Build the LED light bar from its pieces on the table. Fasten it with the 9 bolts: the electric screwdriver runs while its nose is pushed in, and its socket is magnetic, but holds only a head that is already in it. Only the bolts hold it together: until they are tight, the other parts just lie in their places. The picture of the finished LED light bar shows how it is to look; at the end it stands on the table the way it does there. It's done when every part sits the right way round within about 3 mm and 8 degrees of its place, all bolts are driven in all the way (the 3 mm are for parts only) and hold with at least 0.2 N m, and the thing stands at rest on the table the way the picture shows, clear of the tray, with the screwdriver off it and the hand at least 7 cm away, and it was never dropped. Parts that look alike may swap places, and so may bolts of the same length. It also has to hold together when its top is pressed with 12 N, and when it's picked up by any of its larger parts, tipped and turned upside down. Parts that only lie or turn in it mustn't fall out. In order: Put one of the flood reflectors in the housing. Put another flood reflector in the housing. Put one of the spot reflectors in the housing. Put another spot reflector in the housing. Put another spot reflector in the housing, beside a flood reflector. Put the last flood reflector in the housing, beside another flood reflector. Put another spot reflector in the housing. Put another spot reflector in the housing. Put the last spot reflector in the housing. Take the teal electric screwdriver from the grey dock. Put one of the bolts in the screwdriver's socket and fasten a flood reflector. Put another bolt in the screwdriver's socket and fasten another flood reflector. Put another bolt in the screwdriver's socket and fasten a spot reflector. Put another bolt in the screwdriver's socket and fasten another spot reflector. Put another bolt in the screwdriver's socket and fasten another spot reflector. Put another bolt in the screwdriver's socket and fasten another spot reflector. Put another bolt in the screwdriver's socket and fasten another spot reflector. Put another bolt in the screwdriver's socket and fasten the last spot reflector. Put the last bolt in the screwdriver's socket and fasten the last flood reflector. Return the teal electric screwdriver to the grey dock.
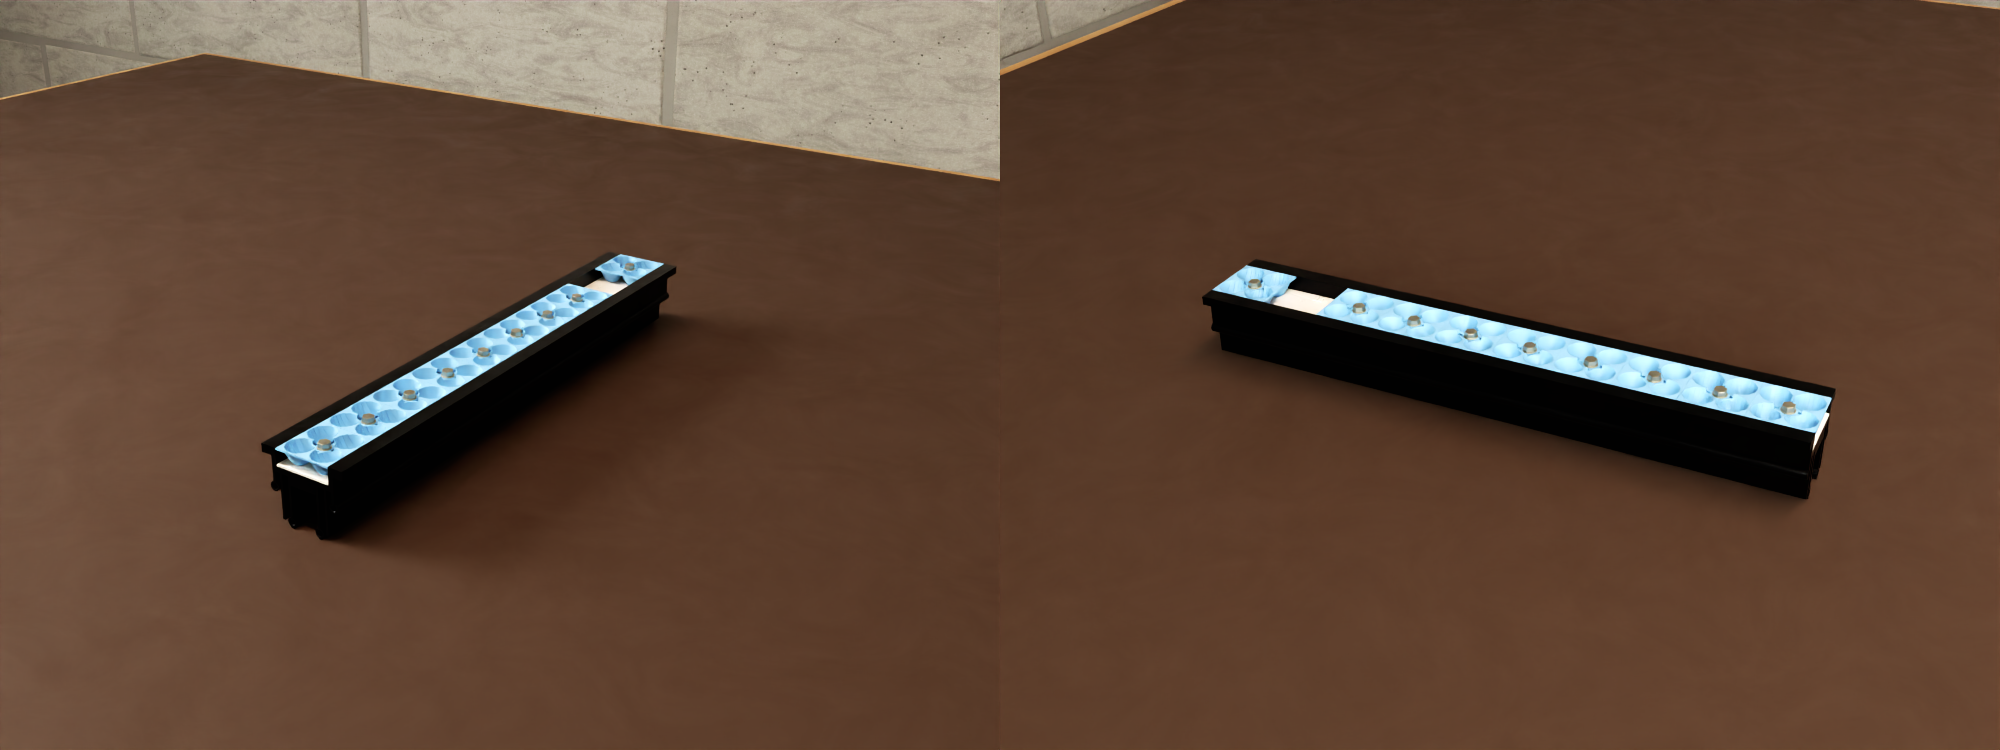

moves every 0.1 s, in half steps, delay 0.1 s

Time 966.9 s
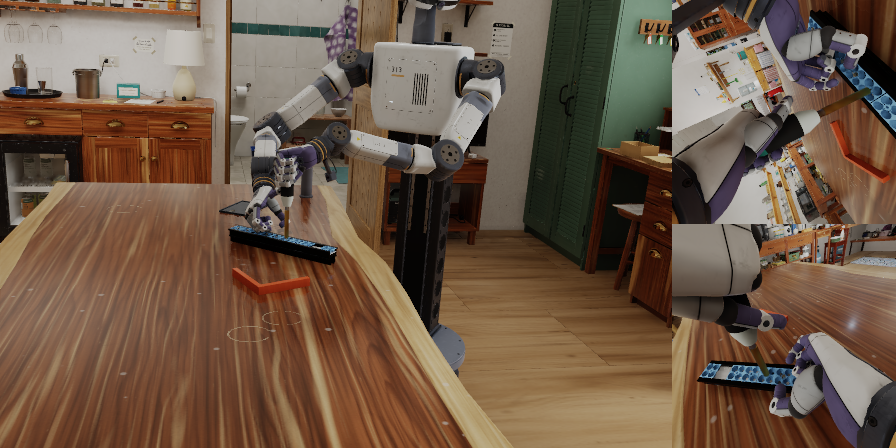C516 R469630681557570457439501421021t517522607i517572607m506543574r490540566l479539559e454583803 L474596663490539409598489484000t566404578i521468580m506474564r488475556l473472550e579586724

hold
hold
hold
L500510500
hold
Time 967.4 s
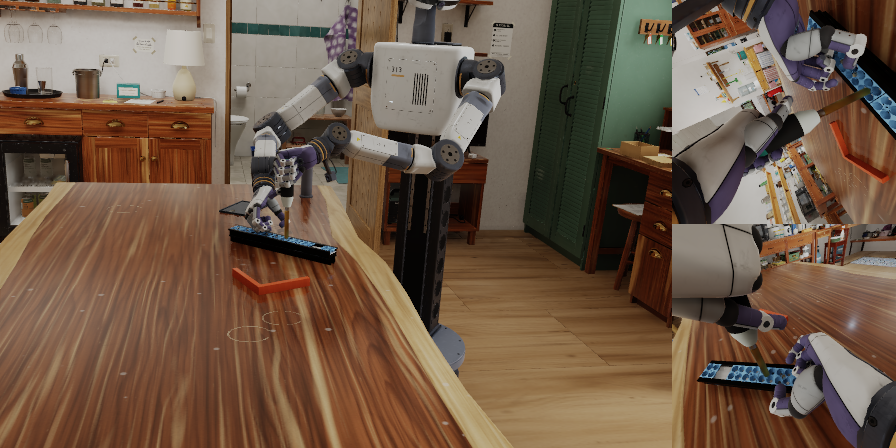C516 R469630681557570457439501421021t517522607i517572607m506543574r490540566l479539559e454583803 L474597663490540409598489484000t566404578i521468580m506474564r488475556l473472550e579586724

hold
hold
L500512500
hold
hold
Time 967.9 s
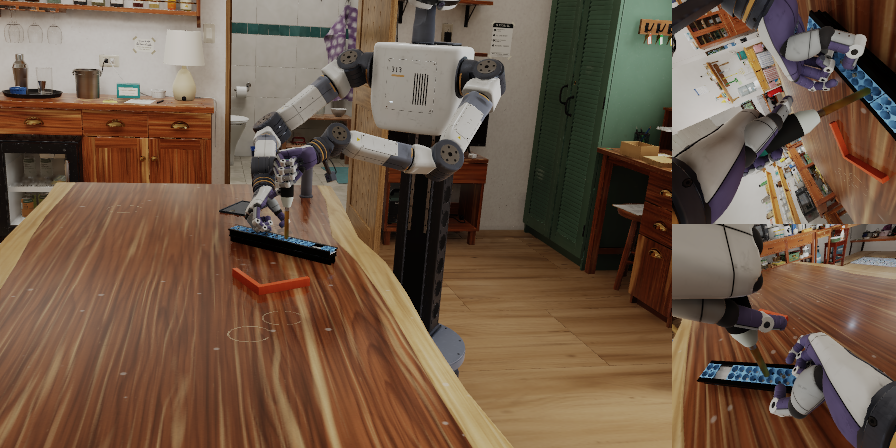C516 R469630681557570457439501421021t517522607i517572607m506543574r490540566l479539559e454583803 L474597663490540409598489485000t566404578i521468580m506474564r488475556l473472550e579586724

hold
hold
hold
L502510499
L502512499
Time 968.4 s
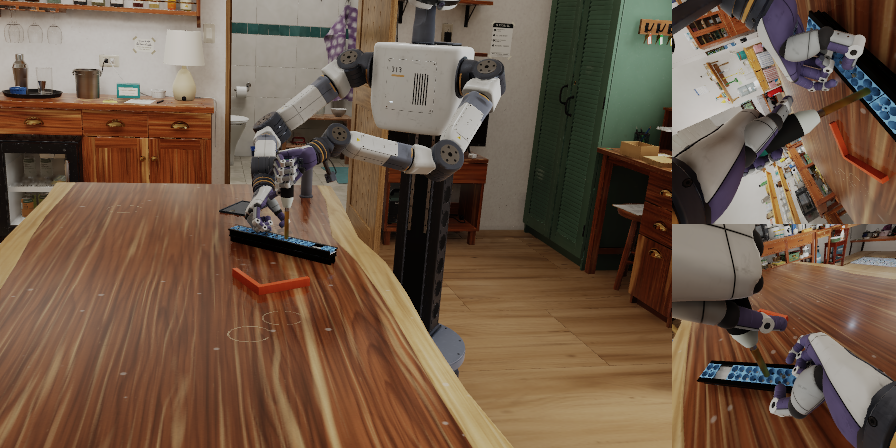C516 R469630681557570457439501421021t517522607i517572607m506543574r490540566l479539559e454583803 L474597663490540409598489485000t566404578i521468580m506474564r488475556l473472550e579586724

hold
hold
hold
hold
hold
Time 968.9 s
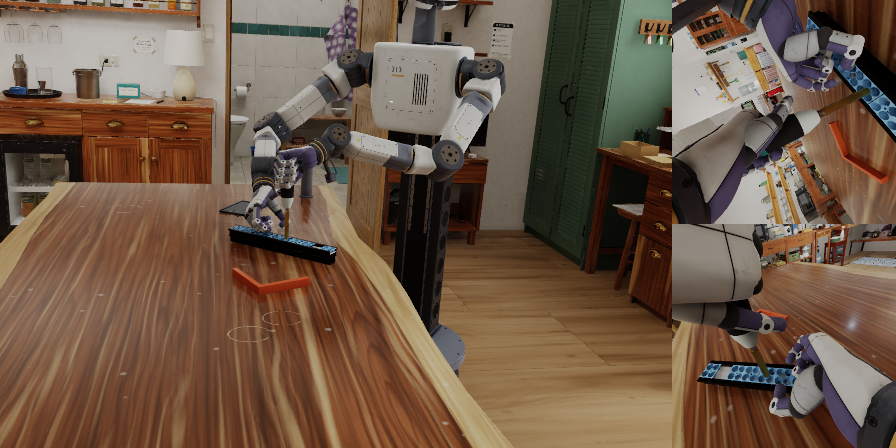C516 R469630681557570457439501421021t517522607i517572607m506543574r490540566l479539559e454583803 L474597663490540409598489485000t566404578i521468580m506474564r488475556l473472550e579586724

hold
hold
L500512500
hold
hold
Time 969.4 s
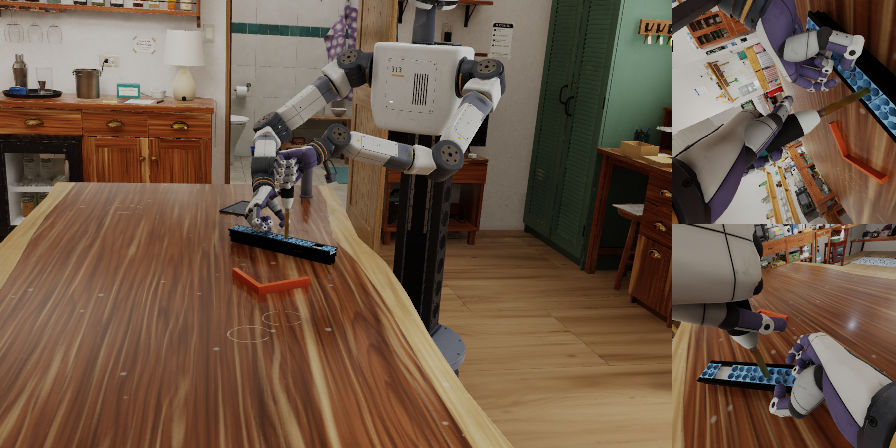C516 R469630681557570457439501421021t517522607i517572607m506543574r490540566l479539559e454583803 L474598663490540409598489485000t566404578i521468580m506474564r488475556l473472550e579586724

hold
hold
hold
hold
L499512498r500498496
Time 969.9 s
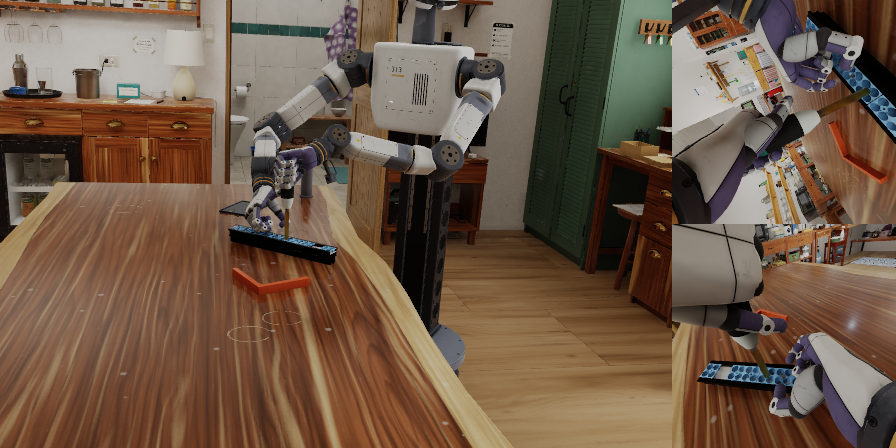C516 R469630681557570457439501421021t517522607i517572607m506543574r490540566l479539559e454583803 L474598663490540409598489485000t566404578i521468580m506474564r488475555l473472550e579586724

hold
hold
hold
hold
hold
Le496512515
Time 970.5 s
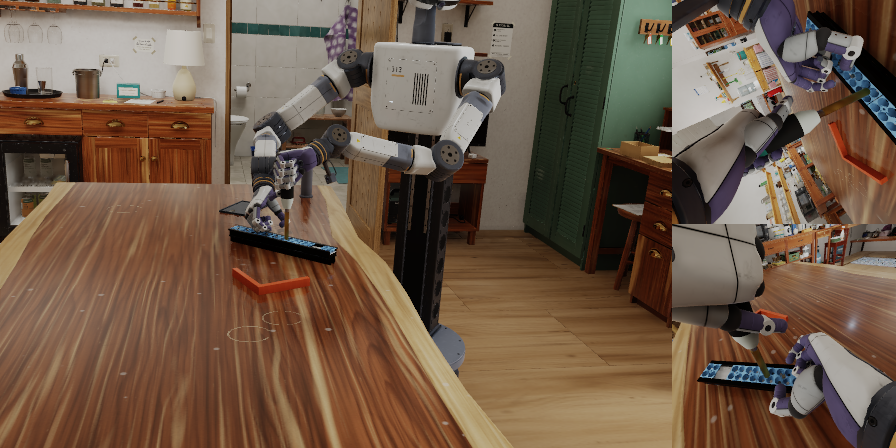C516 R469630681557570457439501421021t517522607i517572607m506543574r490540566l479539559e454583803 L474598663490540409598489484000t566404578i521469580m506474564r488475555l473472550e579586724

hold
hold
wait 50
L500510500
R497502500 L501508502e507498495
R496500501 L501504502
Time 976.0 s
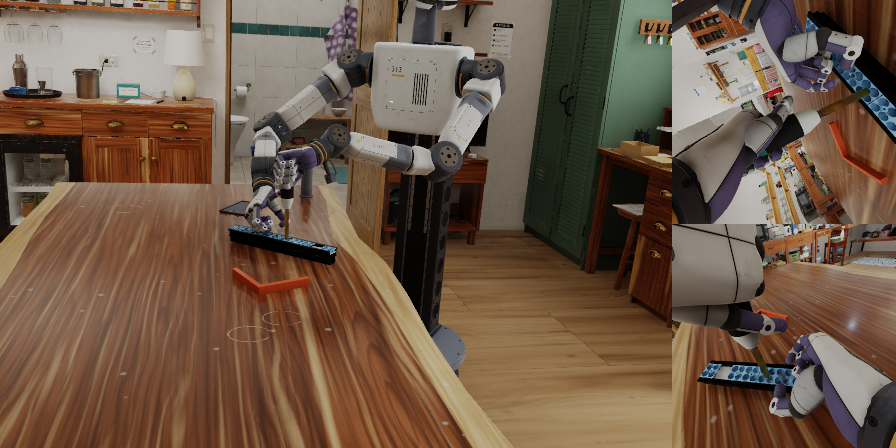C516 R469630681557570457439501421021t517522607i517572607m506543574r490540566l479539559e454583803 L474598663490540409598489484000t566404578i521469580m505474564r488475555l473472550e579586725

R495498503 L502500499501498502500e510494486
R492496503 L510502493504498509500e522498479
R488494504 L521506488510500517500e538502478
R486492505 L528510485513500522500
R487492506 L530512486513500522500
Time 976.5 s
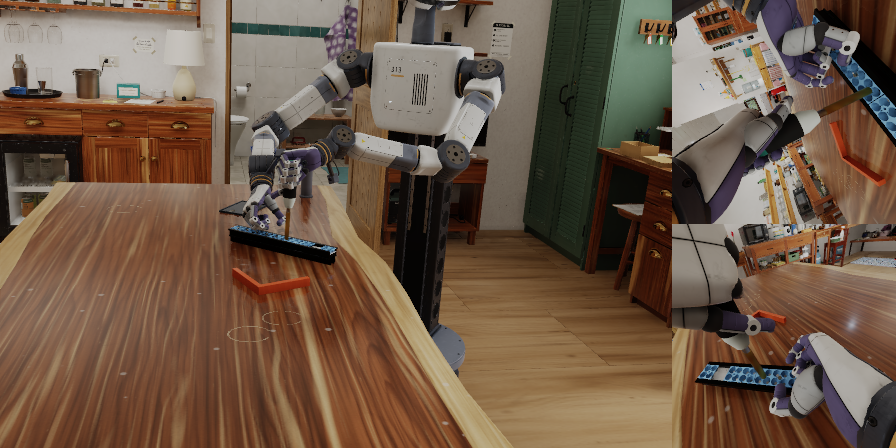C516 R467628682557570457439501421021t517522607i517572607m506543574r490540566l479539559e453582804 L477598661486543411599499484000t566404578i521468580m506474564r488475555l473472550e585586721

R485492506 L528514487512498523500
R480490507 L527516486513498522500
R481490508 L526518484513500522500
R483490510 L527520483515500524500
R483490510 L527520486515500524500
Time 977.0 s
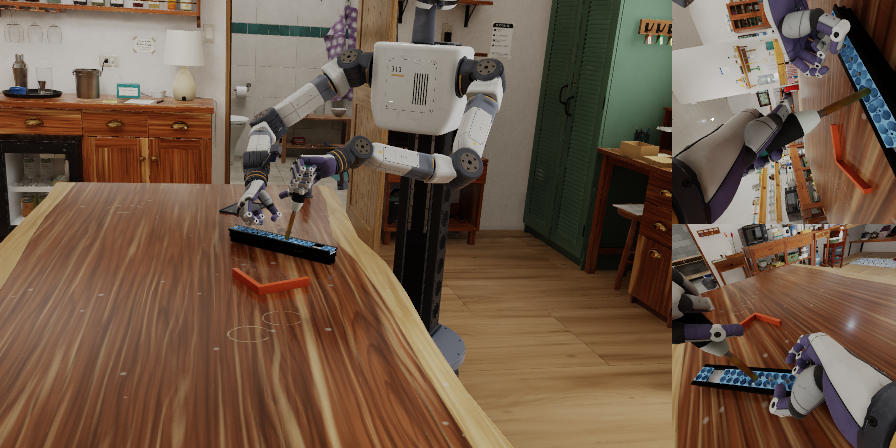C516 R463626684557570457439501421021t517522607i517572607m506543574r490540566l479539559e451580805 L483600658478549415597518485000t566404578i521468580m506474564r488475555l473472550e592590721

R481490508 L523518488512500521500
R481490508 L517508493508498514500
R483492507 L507498500
R486492508 L502488503
R487494506 L501476502
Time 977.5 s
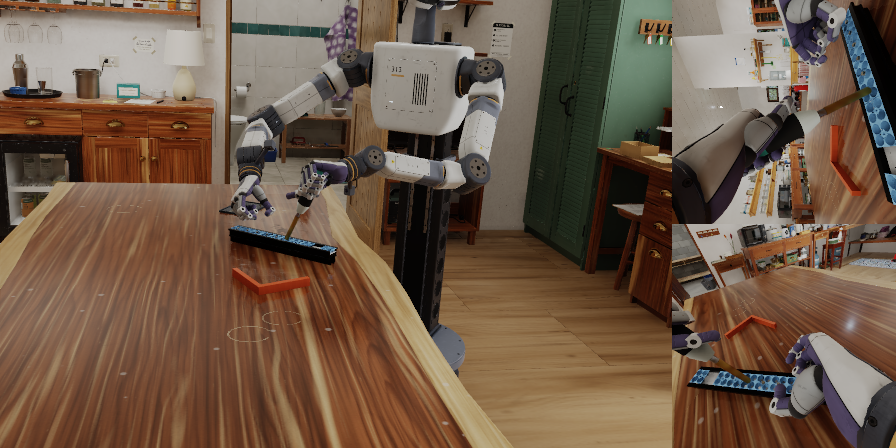C516 R458623686557570457439501421021t517522607i517572607m506543574r490540566l479539559e448578808 L488602656473551419594531488000t566404578i521468580m506474564r488475555l473472550e599594723

R492494506 L503460500501500502500
R493496505 L504450499l500500498
R495496503 L503454500
R496498501 L498466501e502482482
L496480501
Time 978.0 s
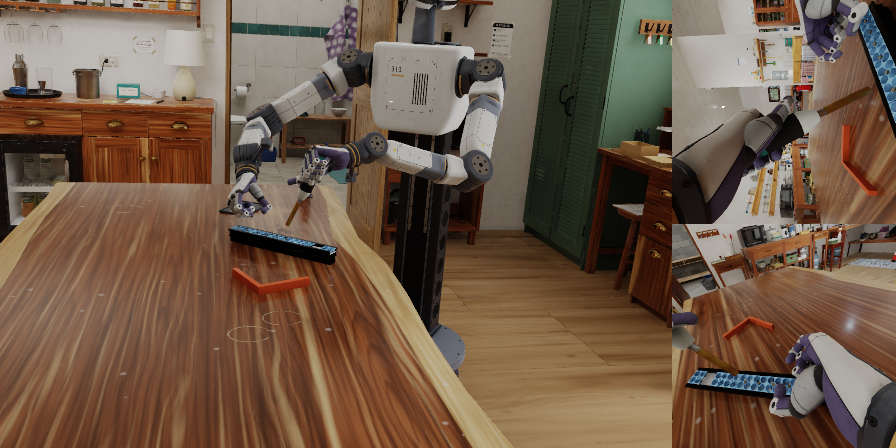C516 R457622687557570457439501421021t517522607i517572607m506543574r490540566l479539559e448577809 L488593656472551419594531488000t566404578i521468580m506474564r488475555l473472549e599591720

hold
hold
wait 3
B501501498
B505504487
B512509469
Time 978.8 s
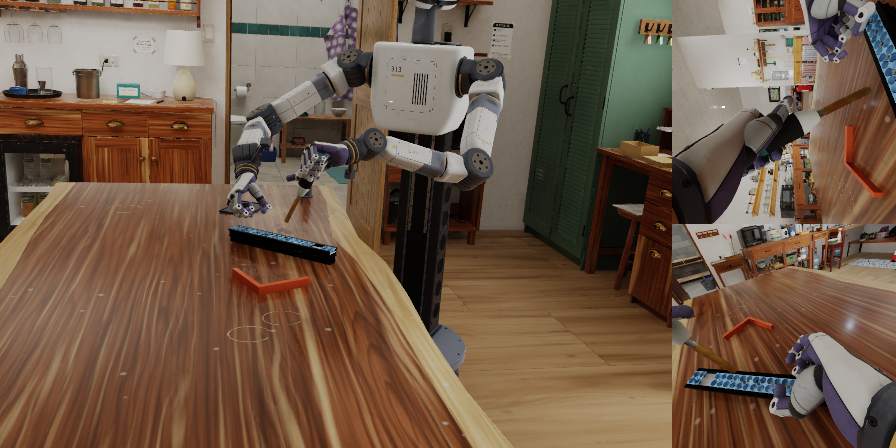C516 R455622687556570456438500422021t517522607i517572607m506543574r490540566l479539559e448577809 L486591656471551419594531487000t566404578i521468580m506474564r488475555l473472549e598590717

L500500500 B519515451
B524520440
B525522437
B522522439
B517518450
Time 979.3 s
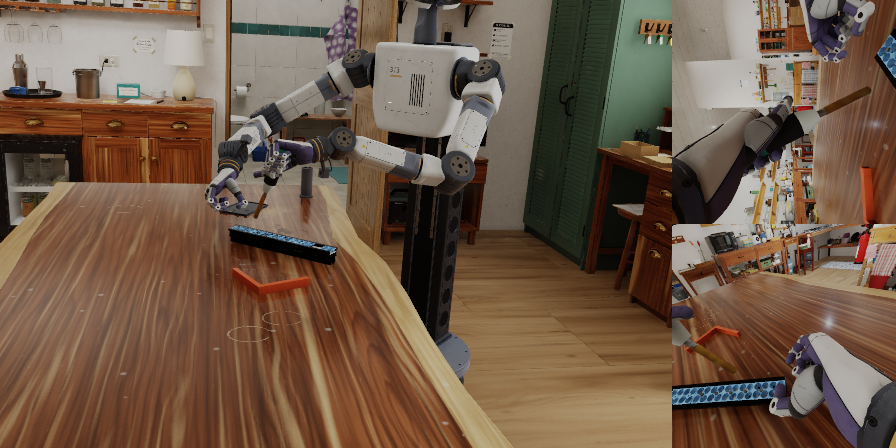C516 R434623699546570446423501436021t517522607i517572607m506543574r490540566l479539559e451577821 L457591662456551426589531468000t566404578i521468580m506474564r488475555l473472549e580590700

B511512467
hold
hold
L504496502500502500500
hold
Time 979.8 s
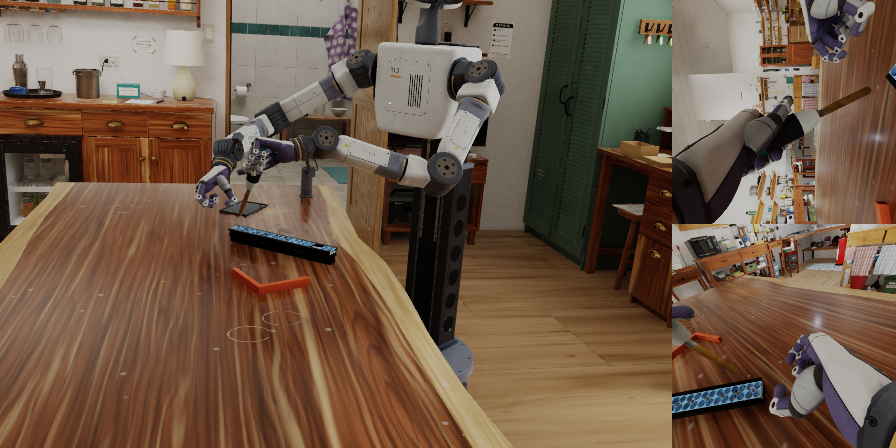C516 R429622704543570443420501440021t517522607i517572607m506543574r490540566l479539559e453577824 L450591666452551429587531463000t566404578i521468580m506474564r488475555l473472549e574590696

hold
hold
hold
hold
hold
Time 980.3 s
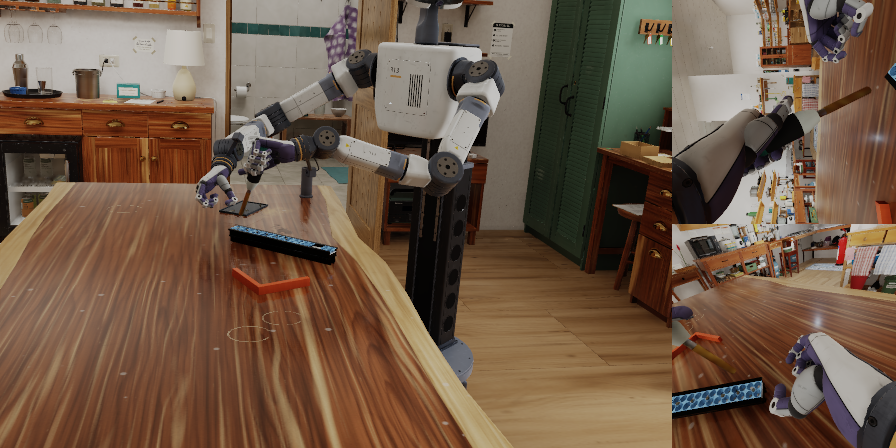C516 R429622704543570443420501440021t517522607i517572607m506543574r490540566l479539559e453577824 L450591666451551429587531462000t566404578i521468580m506474564r488475555l473472549e575589696

hold
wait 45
R499498506500496503500t501511500i501490501 L502498503
R499498516500488507500t501512500i501489501 L505498504
R497496534502476513500i502489500 L510498507503498500500
R498494556506460523500t500498499i500500499 L516496513505494504500
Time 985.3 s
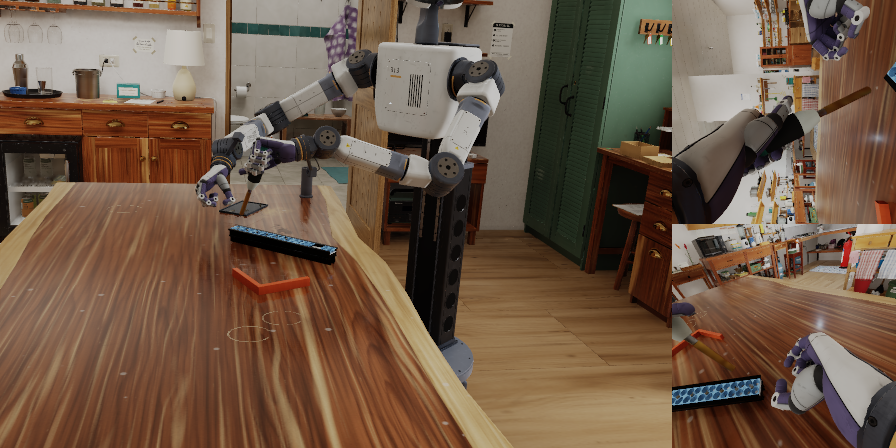C516 R429622706544572446423498436007t517531607i518564608m506543574r490540566l479539559e453576825 L451591666451551429587531462000t566404578i521468580m506474564r488475555l473472549e575590696

R496492574506446530500t500499498i500499498m500500498r500500498l500501498 L525494521505492507500
R498492583506438533500t500502498i500497498m500500497r500500497l501500497 L531494527505492507500
R497492588506436535500i501495498m500500497l501501497 L536494531507490507500
R497492588506436535500t501505499i501495499m500500497r500500497l501501497 L542494534509488509500
R497494588506436535500t501504499i501496499m500500497r500500497l501500498 L544494535507488510500
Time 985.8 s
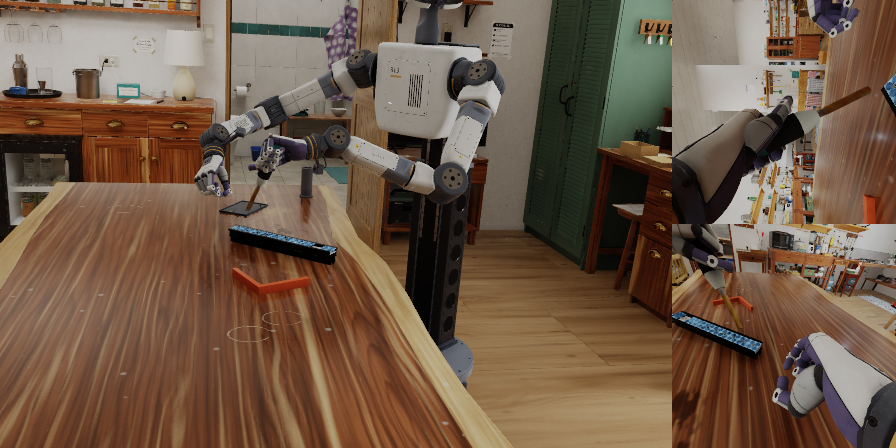C516 R427621727541586471465486407002t518534605i519559606m506543571r490540563l479539557e451573835 L459590672453552428588538470000t566404578i521468580m506474564r488475555l473473549e580597702

R499498592508436536500m500500497l500500498 L544492537507488510500e529532534
R501500590507438534500t500503499i500497499m500500497r500501497l500500498 L542492539507488507500e530522521
R502502585506438533500t499497502i499503502m500500505r500500504l500500504 L541492537507486507500e529518516
R502514579505442531500i499504503r500500505 L541490537507486510500e528516515
R501530573503450528500 L544490537507488510500e528514512
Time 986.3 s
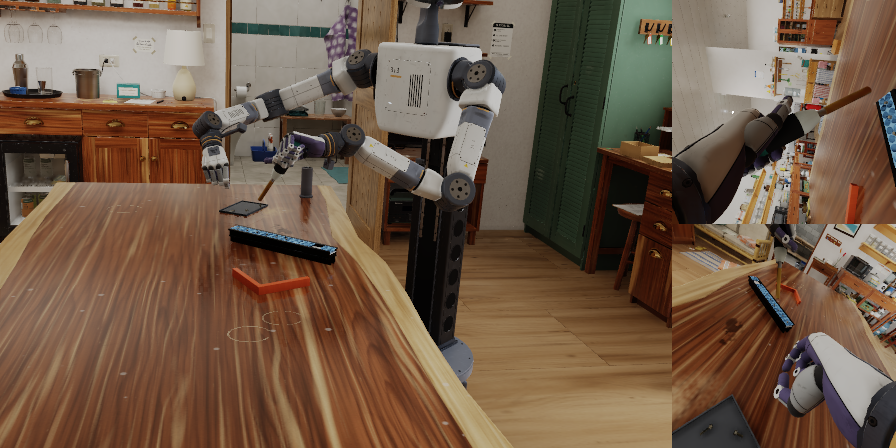C516 R427621750522597493524488404000t518537605i519557606m506543570r490540562l479540556e450568843 L470588681457552426587547483000t566404578i521468580m506474564r488475555l473473549e587605710

R499546564499456523500r500500502l500500502 L544490537509488509500e529512509
R499558554496462518500m500501502r500500502 L542492534509488509500e525508507
R499562543494470512500r500500501 L533494533507490507500e519506506
R498556531496480508500 L527496527506492505500e513506505
R498542518496488505500 L520496520505494504500e508502501
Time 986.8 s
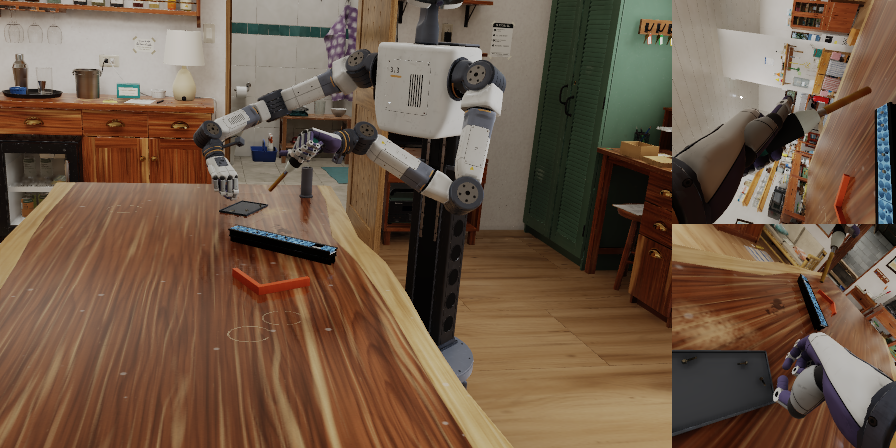C516 R426634764506600495556492417003t517534606i518560608m506544574r490540566l479539559e452568848 L480587690460553426584555494000t566404578i521468580m506474564r488475555l473473549e594607712

R500524507 L514498512e505498494
R500512503 L506498505501496502500e501496492
hold
L500498500
hold
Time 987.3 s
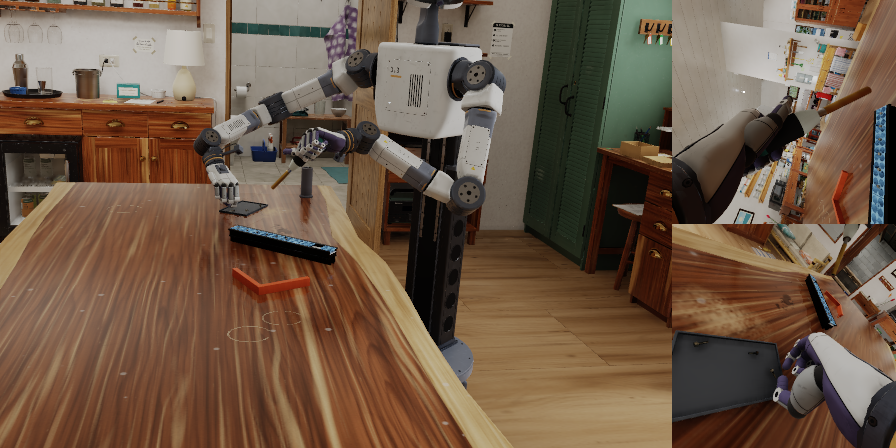C516 R425639766505600494559492419003t517534606i518560608m506544575r490540566l479539559e453570848 L483586693461553425583556497000t566404578i521468580m506474564r488475555l473473549e596607712

L501498502
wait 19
R501500502
R505502504
R507504507
R506506505
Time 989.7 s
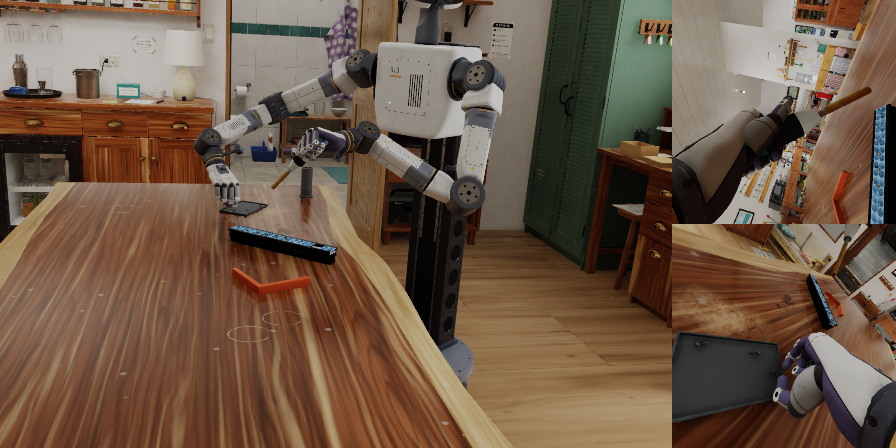C516 R426639766505600494559492419003t517534606i518560608m506544575r490540566l479539559e453570849 L483586693461553425583556497000t566404578i521468580m506474564r488475555l473473549e596607712

R505506504
R505506504
R503506505
R502508503
R501510502
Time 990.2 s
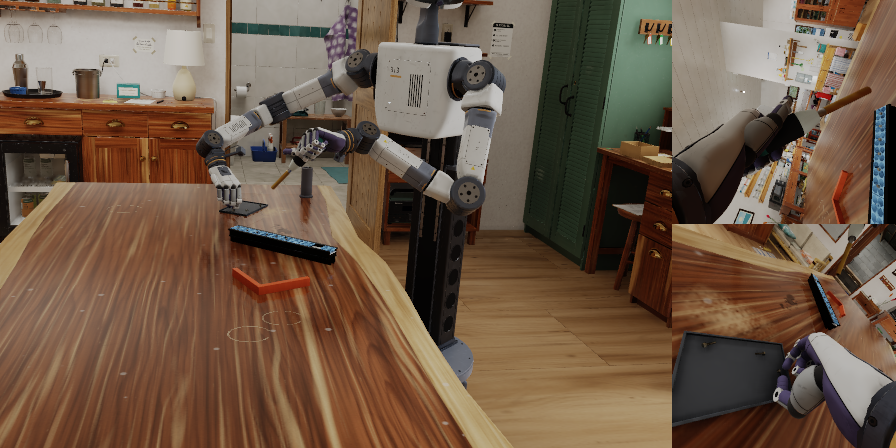C516 R427641767505600494559492419003t517534606i518560608m506544575r490540566l479539559e454571850 L483586693461553425583556497000t566404578i521468580m506474564r488475555l473473549e596607712

R500510500
R500510500
R500508500
R501508502
R501500502
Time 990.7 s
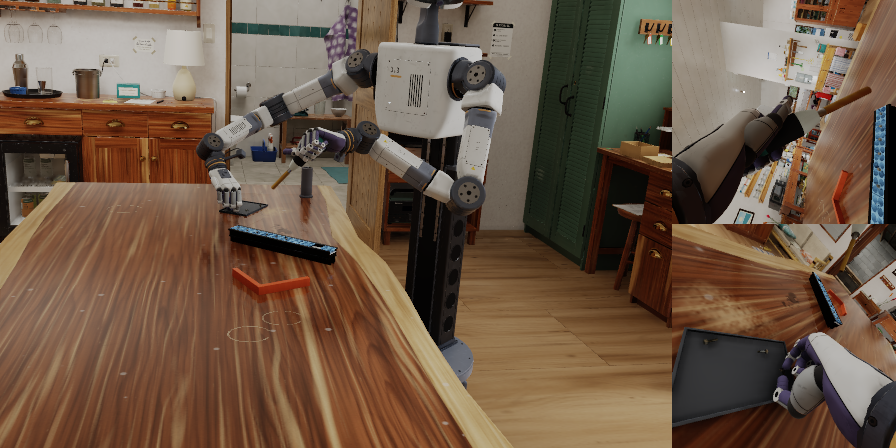C516 R427643767505600494559492419003t517534606i518560608m506544575r490540566l479539559e454572849 L483586693461553425583556497000t566404578i521468580m506474564r488475555l473473549e596607712

hold
Rt500501501
hold
hold
hold
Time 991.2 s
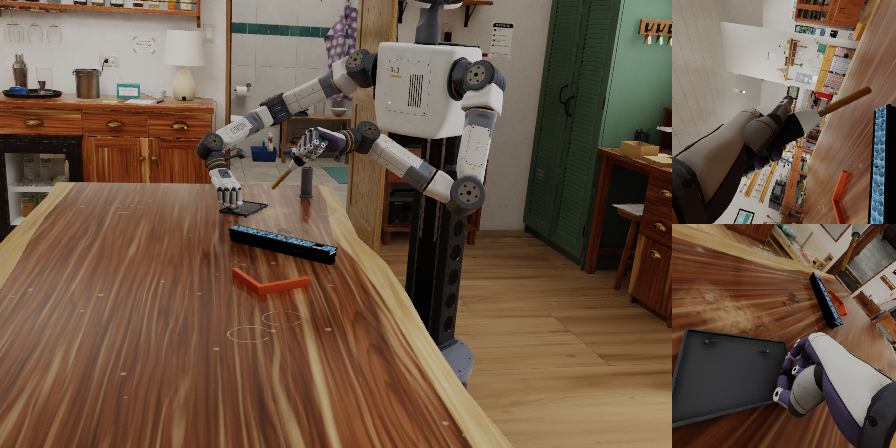C516 R427643768505600494559492419003t517534607i518560608m506544575r490540566l479539559e454572849 L483586693461553425583556497000t566404578i521468580m506474564r488475555l473473549e596607712

hold
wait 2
Rt500500499
hold
hold
Rt501499500
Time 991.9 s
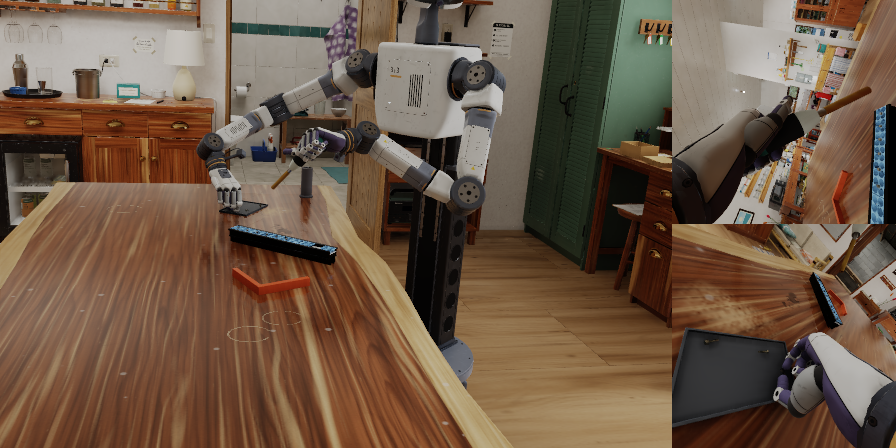C516 R427643768505600494559492419002t517535606i518560608m506544575r490540566l479539559e454572849 L483586693461553425583556497000t566404578i521468580m506474564r488475555l473473549e596607712

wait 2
Rt500499500
R498502501
R498504501
hold
Rt499501501i500498500
Rt499501500i500497499m500500499
Rt500504499i501495498m500500497r500500497l500500498
Rt500506497i501494496
